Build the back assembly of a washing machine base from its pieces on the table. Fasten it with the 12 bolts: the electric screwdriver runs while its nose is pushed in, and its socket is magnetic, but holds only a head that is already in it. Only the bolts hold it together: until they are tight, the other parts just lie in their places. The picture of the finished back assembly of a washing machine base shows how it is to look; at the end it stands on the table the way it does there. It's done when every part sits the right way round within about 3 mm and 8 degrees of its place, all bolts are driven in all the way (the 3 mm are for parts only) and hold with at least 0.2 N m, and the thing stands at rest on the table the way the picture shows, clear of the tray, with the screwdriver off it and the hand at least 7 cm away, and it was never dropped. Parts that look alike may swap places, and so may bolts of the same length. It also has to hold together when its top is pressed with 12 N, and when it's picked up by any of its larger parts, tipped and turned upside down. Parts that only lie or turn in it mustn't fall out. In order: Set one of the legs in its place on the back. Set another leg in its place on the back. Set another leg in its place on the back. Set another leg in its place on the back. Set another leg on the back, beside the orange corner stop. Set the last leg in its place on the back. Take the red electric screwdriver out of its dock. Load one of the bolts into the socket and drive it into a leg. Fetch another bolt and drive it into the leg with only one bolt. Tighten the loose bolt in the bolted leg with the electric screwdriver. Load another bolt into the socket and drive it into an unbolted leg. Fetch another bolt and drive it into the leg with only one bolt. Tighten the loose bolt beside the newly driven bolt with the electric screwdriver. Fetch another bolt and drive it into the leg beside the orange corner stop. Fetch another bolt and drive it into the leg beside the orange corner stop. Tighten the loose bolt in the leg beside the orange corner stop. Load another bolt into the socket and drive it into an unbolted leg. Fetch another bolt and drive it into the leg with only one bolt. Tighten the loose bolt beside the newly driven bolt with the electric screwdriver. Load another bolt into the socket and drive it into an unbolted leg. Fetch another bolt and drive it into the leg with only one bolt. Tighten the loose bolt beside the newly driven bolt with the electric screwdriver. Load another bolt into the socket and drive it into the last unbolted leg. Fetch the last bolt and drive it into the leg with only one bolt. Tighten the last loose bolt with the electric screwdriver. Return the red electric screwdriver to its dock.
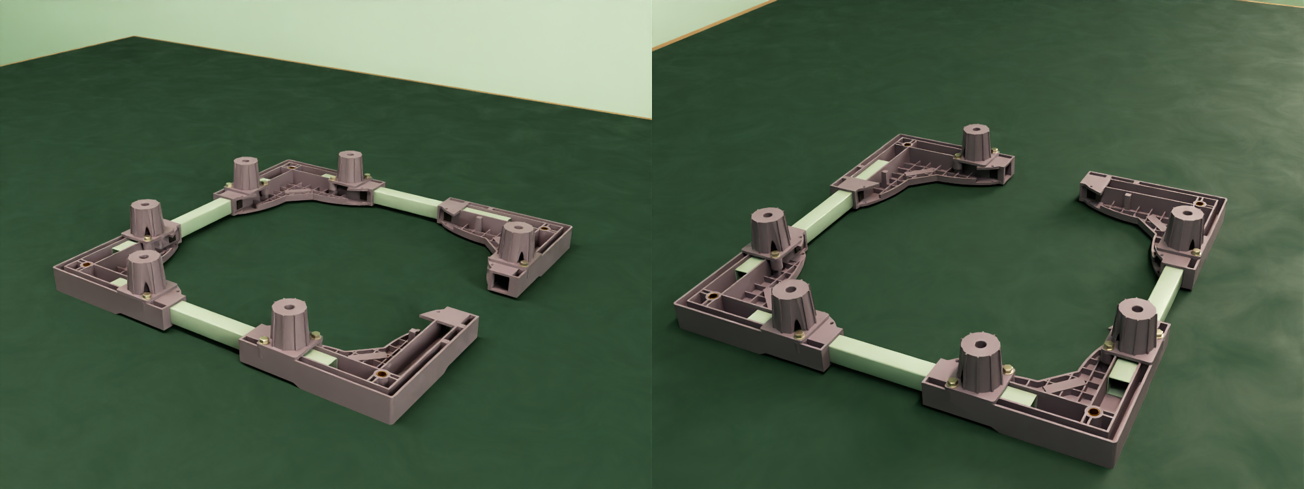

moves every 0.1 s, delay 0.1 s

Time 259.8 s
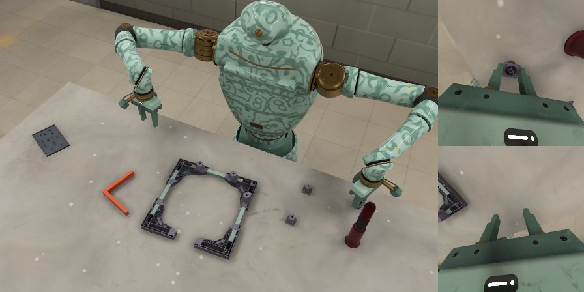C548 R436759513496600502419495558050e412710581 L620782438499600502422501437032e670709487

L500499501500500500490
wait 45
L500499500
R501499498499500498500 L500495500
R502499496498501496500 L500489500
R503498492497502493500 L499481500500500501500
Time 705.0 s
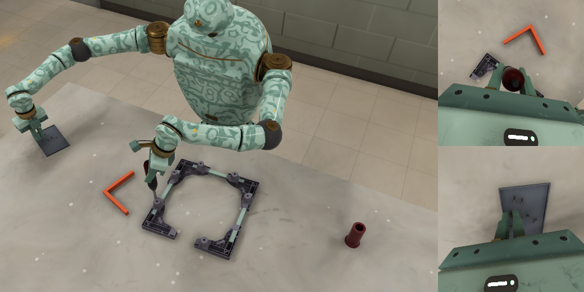C548 R323783515503600505567495574009e366718572 L446747439459591497491500600031e537713454

hold
hold
hold
hold
hold
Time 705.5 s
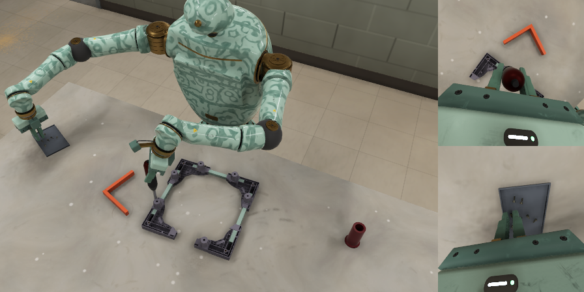C548 R323783515503600505567495574009e366718572 L446747439459591497491500600031e537713454

hold
hold
hold
hold
hold
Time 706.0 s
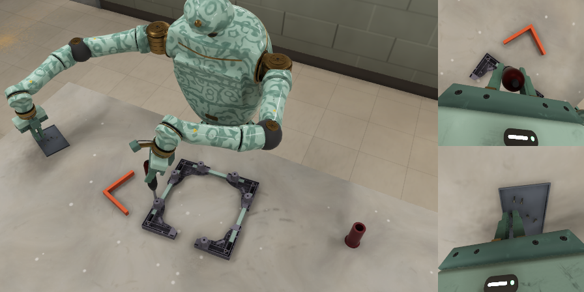C548 R323783515503600505567495574009e366718572 L446747439459591497491500600031e537713454

hold
hold
hold
hold
hold
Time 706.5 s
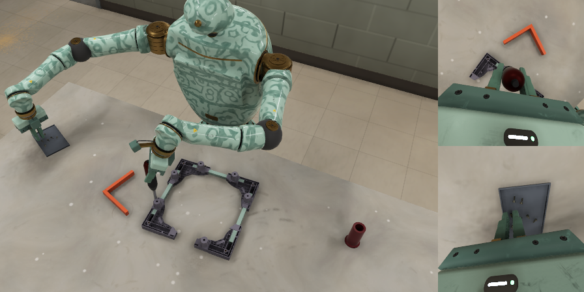C548 R323783515503600505567495574009e366718572 L446747439459591497491500600031e537713454

hold
hold
hold
hold
hold
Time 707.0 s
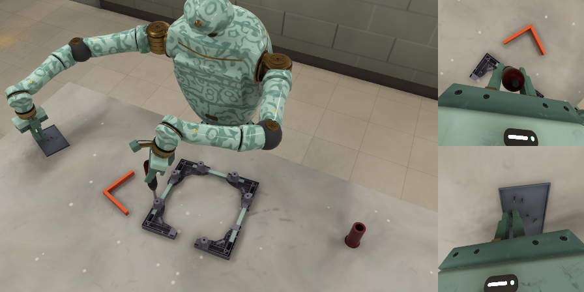C548 R323783515503600505567495574009e366718572 L446747439459591497491500600031e537713454

hold
hold
hold
hold
L500498502
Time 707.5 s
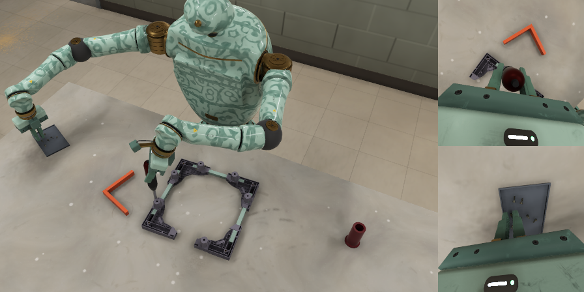C548 R323783515503600505567495574009e366718572 L446747439459591497491500600031e537713454

R500501501 L499498504498500499500
R500503501 L498498507494500498500
R501505501 L496499512491501496500
R501505500 L494500515488501495500
R500504500 L493501517487500494500
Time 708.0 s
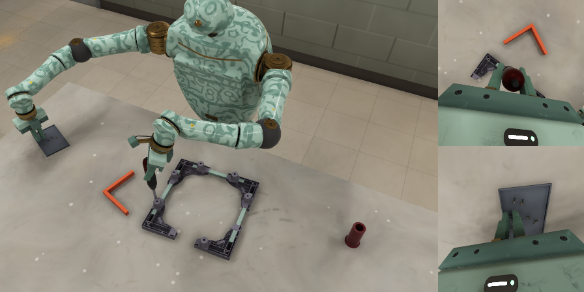C548 R323784515503600505567495574009e366719572 L444747442463592488492510599031e534711454

L493503518486500494500
L493504518486500495500
R501500501500499500503 L493505518487501495500
R501500501500500500497 L494505516488501494500
R500500500 L495503514489501495500
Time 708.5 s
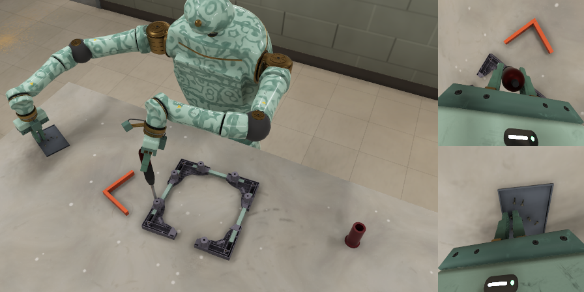C548 R323785515503600505567495574010e366720572 L441749451473590465495535593031e525705457

L497498511492500497500
L498492507495500498500
R500499501 L498485505498500499500
R501497500 L499481503
R503495500 L500482502
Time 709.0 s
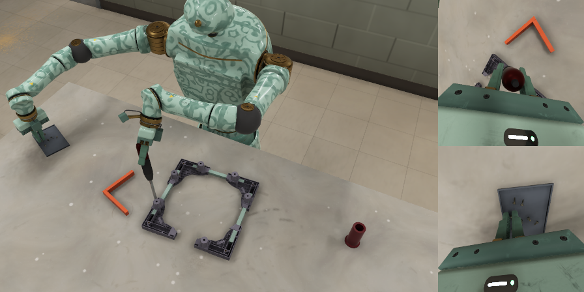C548 R323785515503600505567495574007e366719572 L439746455477587456497545589031e521700460

R506494499 L500486501
R512495498 L500493500499500500500
R516496497
R519497497
R518499497 L501498501
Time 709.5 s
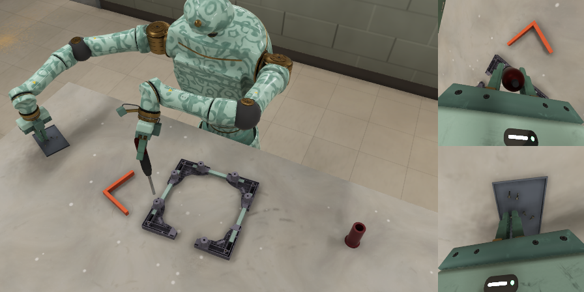C548 R328783514502600505567495574007e366718575 L439742455477586455497545589031e521698460

R515501497
R510503497
R505504499
R503504500499500500507
R501502500
